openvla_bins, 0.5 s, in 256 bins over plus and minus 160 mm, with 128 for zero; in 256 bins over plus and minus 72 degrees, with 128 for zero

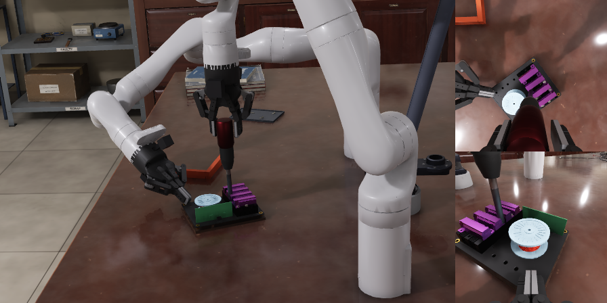R -106 99 1763, 66 66 -37, -68 29 -67, 0. L -4 -56 1665, 7 93 36, 94 6 -34, 44. Camera 1524, -7 -93 -36

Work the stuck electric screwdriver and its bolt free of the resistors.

128 128 128 128 128 128 0 128 128 128 128 128 128 12
